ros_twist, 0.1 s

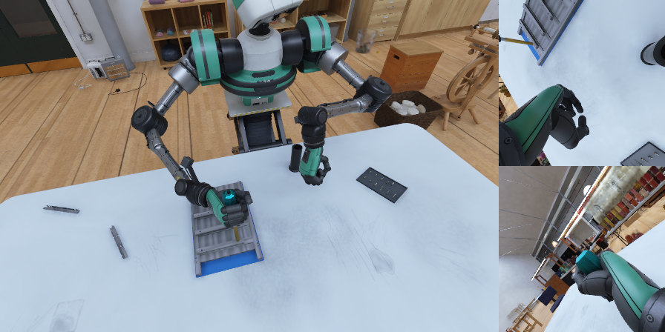R 616 -153 218, 17 98 6, 97 -18 19, 0, tips 36 64 103, 20 36 71, 6 34 71, -9 29 68, -20 28 67. L 506 96 115, 24 64 -73, -25 76 59, 0, tips 17 -37 106, 19 -57 108, 6 -44 74, -9 -40 66, -21 -39 60. Base. Camera 956 -221 694, -70 12 -71, 21 98 -5

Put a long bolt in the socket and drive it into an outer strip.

right_twist: {linear: {x: -0.005, y: 0.005, z: 0.007}, angular: {x: 0.00, y: 0.00, z: 0.00}}
right_gripper: {position: 0.000}
right_thumb: {thumb_x: 0.000, thumb_y: 0.000, thumb_z: 0.000}
right_index: {index_x: 0.000, index_y: 0.000, index_z: 0.000}
right_middle: {middle_x: 0.000, middle_y: 0.000, middle_z: 0.000}
right_ring: {ring_x: 0.000, ring_y: 0.000, ring_z: 0.000}
right_little: {little_x: 0.000, little_y: 0.000, little_z: 0.000}
left_twist: {linear: {x: 0.000, y: 0.000, z: 0.000}, angular: {x: 0.00, y: 0.00, z: 0.00}}
left_gripper: {position: 0.000}
left_thumb: {thumb_x: 0.000, thumb_y: 0.000, thumb_z: 0.000}
left_index: {index_x: 0.000, index_y: 0.000, index_z: 0.000}
left_middle: {middle_x: 0.000, middle_y: 0.000, middle_z: 0.000}
left_ring: {ring_x: 0.000, ring_y: 0.000, ring_z: 0.000}
left_little: {little_x: 0.000, little_y: 0.000, little_z: 0.000}
cmd_vel: {linear: {x: 0.000, y: 0.000}, angular: {z: 0.00}}
